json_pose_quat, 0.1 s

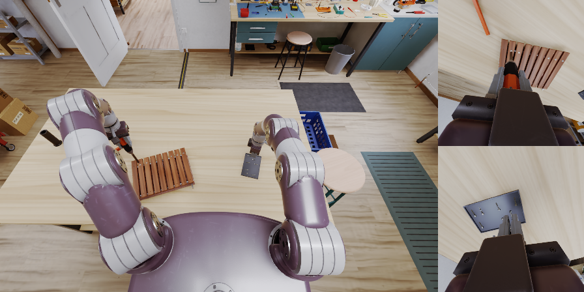R 552 -180 821, 0 0 -100, 95 -32 0, 7. L 486 449 997, -1 -1 -100, 33 -94 0, 31. Base. Camera 15 4 1709, 55 1 -83, 2 -100 0
{"right": {"position": [0.552, -0.180, 0.821], "rotation": [0.002, -0.813, -0.582, 0.000], "gripper": 0.007}, "left": {"position": [0.486, 0.449, 0.997], "rotation": [0.001, 0.986, 0.169, -0.007], "gripper": 0.031}, "base": [0.000, 0.000, 0.000]}

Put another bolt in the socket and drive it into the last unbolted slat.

{"right": {"position": [0.547, -0.188, 0.807], "gripper": 0.008}, "left": {"position": [0.486, 0.448, 0.999], "gripper": 0.000}}
